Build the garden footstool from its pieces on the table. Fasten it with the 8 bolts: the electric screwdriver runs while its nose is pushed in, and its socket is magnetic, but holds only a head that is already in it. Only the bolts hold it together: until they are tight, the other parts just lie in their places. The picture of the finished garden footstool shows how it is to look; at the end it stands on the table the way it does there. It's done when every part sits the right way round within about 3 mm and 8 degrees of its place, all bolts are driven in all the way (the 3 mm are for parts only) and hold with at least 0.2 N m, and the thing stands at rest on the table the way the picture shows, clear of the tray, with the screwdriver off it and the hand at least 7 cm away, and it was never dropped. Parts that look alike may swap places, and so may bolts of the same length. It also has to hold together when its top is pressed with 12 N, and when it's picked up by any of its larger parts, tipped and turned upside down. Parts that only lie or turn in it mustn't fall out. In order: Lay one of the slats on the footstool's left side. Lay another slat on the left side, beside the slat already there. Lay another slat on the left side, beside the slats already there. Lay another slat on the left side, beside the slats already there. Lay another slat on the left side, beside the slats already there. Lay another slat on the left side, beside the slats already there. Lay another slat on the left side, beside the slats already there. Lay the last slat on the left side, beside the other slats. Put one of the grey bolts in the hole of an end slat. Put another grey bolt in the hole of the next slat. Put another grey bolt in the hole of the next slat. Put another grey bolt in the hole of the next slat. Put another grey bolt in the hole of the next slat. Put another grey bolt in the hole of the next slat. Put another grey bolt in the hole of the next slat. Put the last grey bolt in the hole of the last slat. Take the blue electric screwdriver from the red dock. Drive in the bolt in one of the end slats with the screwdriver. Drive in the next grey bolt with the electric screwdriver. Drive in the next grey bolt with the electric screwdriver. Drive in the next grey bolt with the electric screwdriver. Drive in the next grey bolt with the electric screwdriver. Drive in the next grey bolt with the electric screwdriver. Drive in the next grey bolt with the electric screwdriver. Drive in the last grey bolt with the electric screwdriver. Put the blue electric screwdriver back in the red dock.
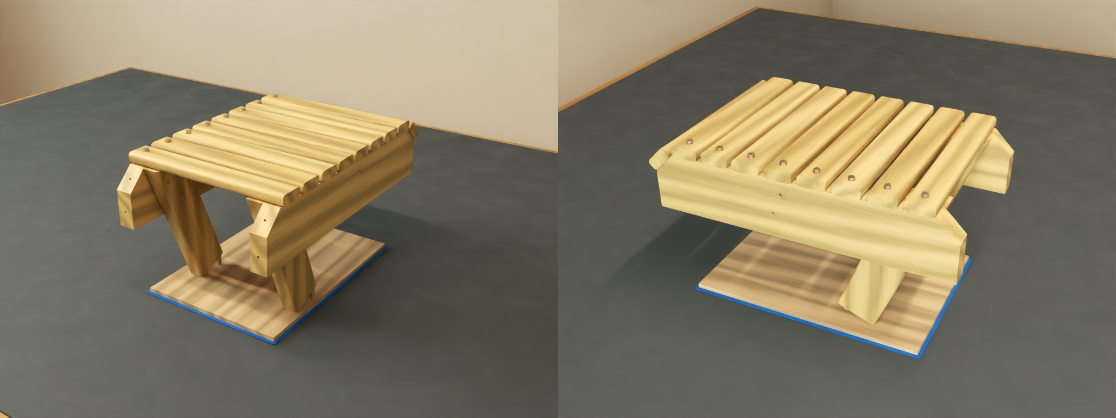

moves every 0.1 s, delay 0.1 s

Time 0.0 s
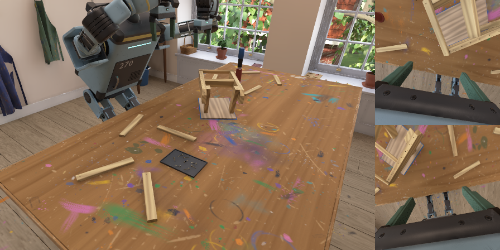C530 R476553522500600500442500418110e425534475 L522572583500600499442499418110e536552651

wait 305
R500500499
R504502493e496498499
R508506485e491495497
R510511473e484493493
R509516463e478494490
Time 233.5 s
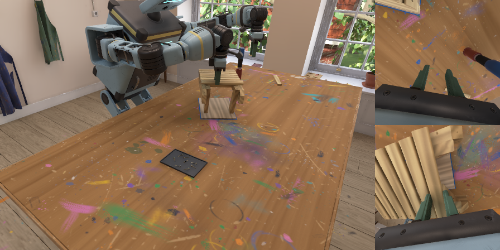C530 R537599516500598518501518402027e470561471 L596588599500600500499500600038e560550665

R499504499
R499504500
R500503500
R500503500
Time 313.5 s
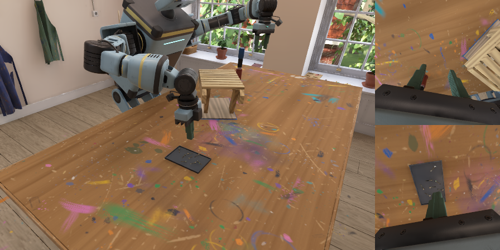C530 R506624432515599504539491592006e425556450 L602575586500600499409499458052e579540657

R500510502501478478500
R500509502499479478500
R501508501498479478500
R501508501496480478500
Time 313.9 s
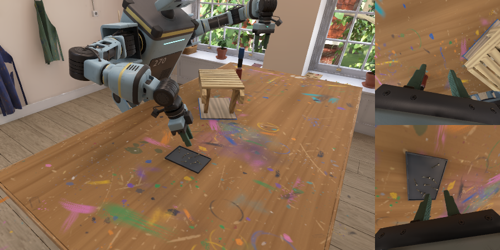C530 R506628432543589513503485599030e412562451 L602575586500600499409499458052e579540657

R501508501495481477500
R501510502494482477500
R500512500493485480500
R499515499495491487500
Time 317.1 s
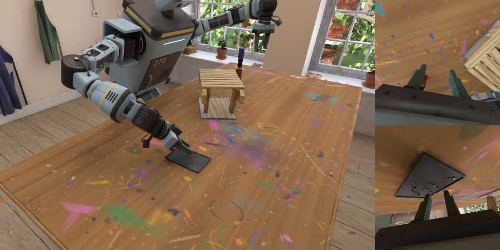C530 R506637433568570520472500596017e404570454 L602575586500600499409499458052e579540657

hold
hold
R500501500500502500500
R500502502500505500500
R500503502500504500500
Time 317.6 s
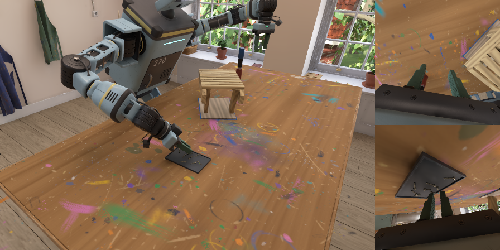C530 R506637433569570518475500597014e403569454 L602575586500600499409499458052e579540657

R500504501500502500500
R500505500
R500504500
R500504500
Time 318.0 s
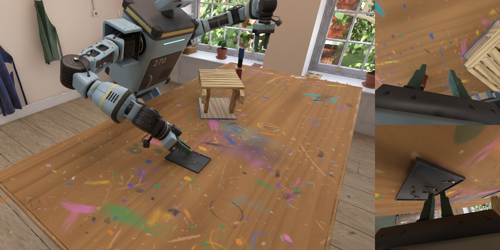C530 R506639433569570517477500597014e404570454 L602575586500600499409499458052e579540657

R499504500
R499503500
R500503499
R501503499
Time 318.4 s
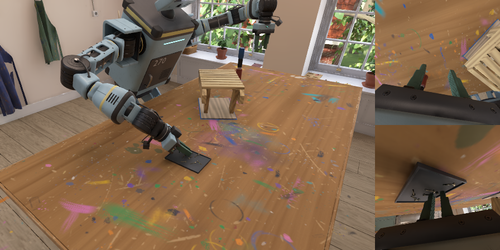C530 R506640433569570517477500597014e404570454 L602575586500600499409499458052e579540657

R501504500
R500504501
R500500500
hold
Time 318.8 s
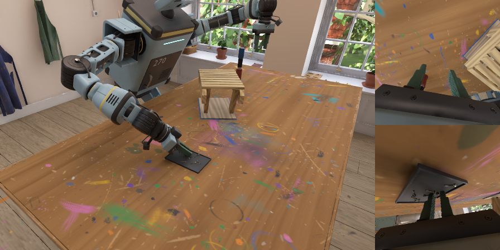C530 R506640433569570517477500597014e404571454 L602575586500600499409499458052e579540657

hold
hold
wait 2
R500500501500500500486
hold
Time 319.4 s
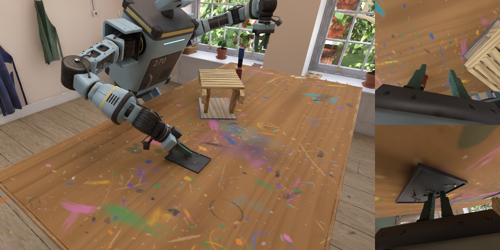C530 R506640433569570517476500597007e404570454 L602575586500600499409499458052e579540657

hold
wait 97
R500498501
R499492506
R498486515501501502500
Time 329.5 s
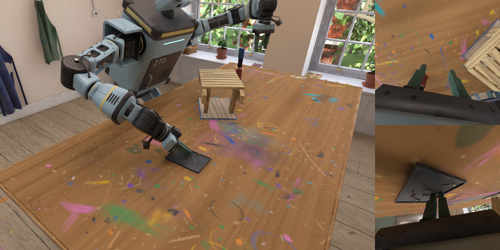C530 R506639434569570517477500597006e403570454 L602575586500600499409499458052e579540657

R496483527504502505500
R494481537507503508500
R493480542509504510500
R492481545510504512500
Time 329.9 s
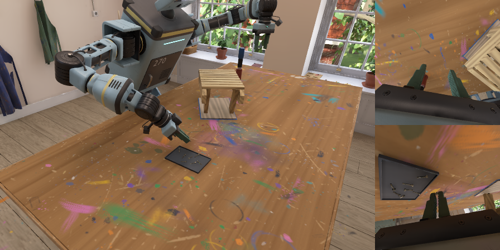C530 R503631449562576520482489598006e398566456 L602575586500600499409499458052e579540657

R492483547511505513500
R492485549511506514500
R492485549511507515500
R492485549510507516500
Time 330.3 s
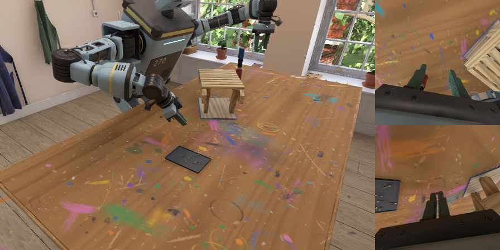C530 R499624470548583528495471596006e397564456 L602575586500600499409499458052e579540657

R493485549510507517500
R494485549510508518500e523492492
R496484548509509519500
R499483548508509519500
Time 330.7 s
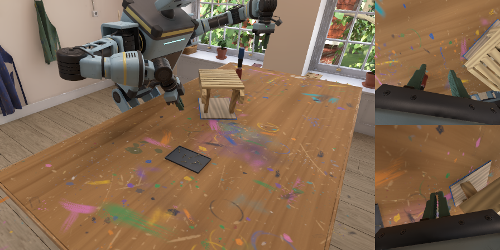C530 R497617491528589535515460590006e407561453 L602575586500600499409499458052e579540657

R502484547507509519500
R505483546507509519500e550486494
R507483547506509520500
R510483547504509520500
